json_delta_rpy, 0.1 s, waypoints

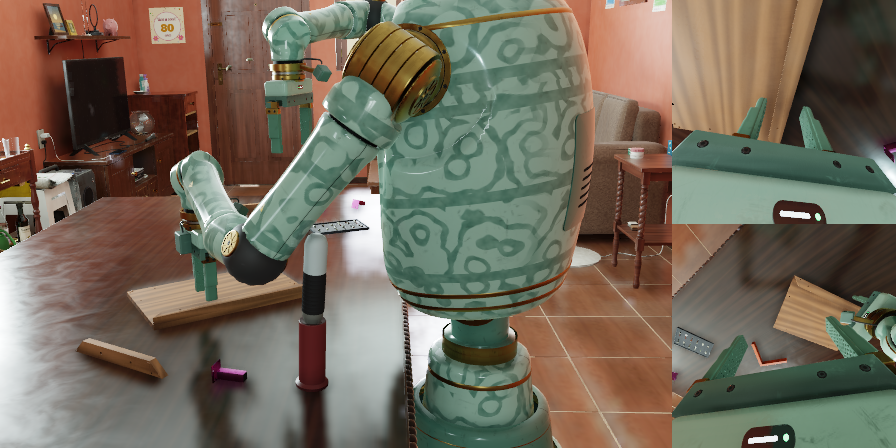R 400 -97 295, -1 1 -100, 0 100 1, 110. L 479 111 53, 1 0 -100, -81 59 -1, 47. Base. Camera -241 1086 483, 41 -88 -26, -91 -42 -3

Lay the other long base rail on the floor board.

{"right": {"position": {"x": 0.5, "y": 0.7, "z": -0.4}, "rotation": {"roll": 0.0, "pitch": 0.0, "yaw": 0.3}}, "left": {"position": {"x": 0.6, "y": 0.1, "z": 22.8}, "rotation": {"roll": 0.3, "pitch": 0.4, "yaw": 0.5}, "grip": 0.46}, "base": {"forward": 0.1, "left": 0.5, "turn_left": -0.1}}
